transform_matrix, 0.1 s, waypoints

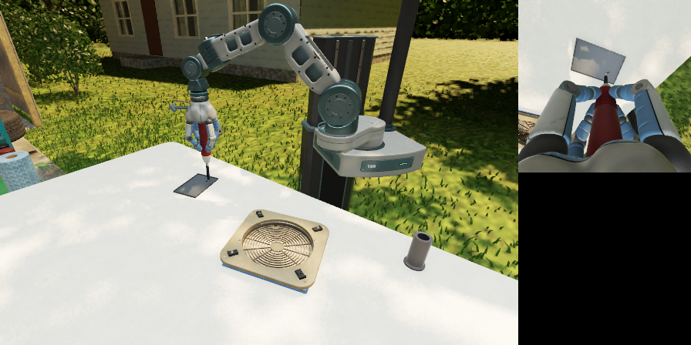R -53 -530 151, 3 1 -100, -49 87 -1, 27, tips 0 -21 156, 24 0 156, 0 25 156, -23 0 157. Base. Camera 879 -498 523, -87 15 -47, 17 98 0
matrix: -0.871 -0.490 0.028 -0.053 -0.490 0.872 0.006 -0.530 -0.027 -0.009 -1.000 0.151; gripper: 0.027; thumb: 0.000 -0.021 0.156; index: 0.024 0.000 0.156; middle: 0.000 0.025 0.156; ring: -0.023 0.000 0.157
base: 0.000 0.000 0.000

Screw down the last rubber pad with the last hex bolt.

matrix: -0.864 -0.503 0.029 -0.054 -0.503 0.864 0.000 -0.541 -0.025 -0.015 -1.000 0.149; gripper: 0.013; thumb: 0.001 0.001 0.144; index: -0.013 -0.002 0.131; middle: 0.003 -0.012 0.131; ring: 0.017 -0.001 0.128
base: 0.000 0.000 -0.001
